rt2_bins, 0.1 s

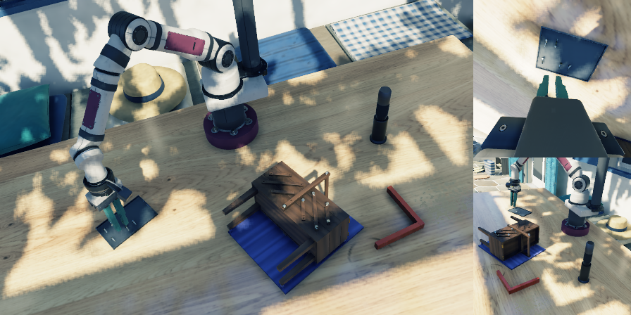R 287 -358 63, 10 -4 -99, -62 78 -9, 13. Camera 971 -83 947, -67 5 -74, 24 96 -14

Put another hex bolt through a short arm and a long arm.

0 117 119 122 129 135 118 213
